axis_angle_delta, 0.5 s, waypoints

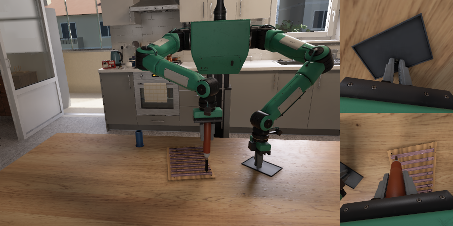R 671 -53 181, -1 0 -100, 21 -98 0, 29. L 589 171 20, 0 0 -100, 96 27 0, 11. Base. Camera 1617 -32 606, -93 -17 -32, -17 99 -4

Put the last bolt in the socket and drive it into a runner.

right position: 0.0 0.0 0.1; gripper: 0.0
left position: 0.1 -0.4 0.6; rotation: -0.94 -0.14 0.30 0.1
base: 0.0 0.0 0.0
